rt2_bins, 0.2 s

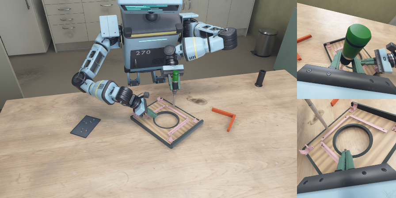R 530 -66 36, 7 72 -69, 100 -9 1, 2. L 493 54 173, 82 -7 -56, -9 -100 0, 31. Base. Camera 1480 -264 876, -79 14 -60, 18 98 -1

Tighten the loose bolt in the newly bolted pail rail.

0 128 128 128 128 128 128 254 155 145 129 128 128 128 255 128 128 128
